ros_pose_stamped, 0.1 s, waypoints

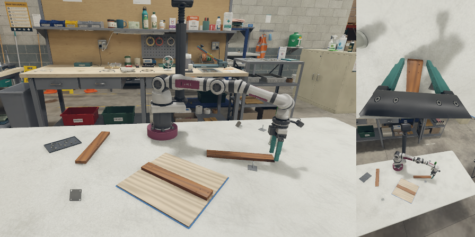R 323 481 789, 0 0 -100, 97 -25 0, 60. Camera 1093 -66 1278, -92 13 -36, 13 99 2
pose: {position: {x: 0.3225, y: 0.4812, z: 0.7890}, orientation: {x: 0.791, y: 0.611, z: 0.000, w: 0.001}}
gripper: {position: 0.0602}

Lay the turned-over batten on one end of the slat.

pose: {position: {x: 0.3114, y: 0.4187, z: 0.8168}, orientation: {x: 0.791, y: 0.611, z: -0.005, w: 0.005}}
gripper: {position: 0.0642}
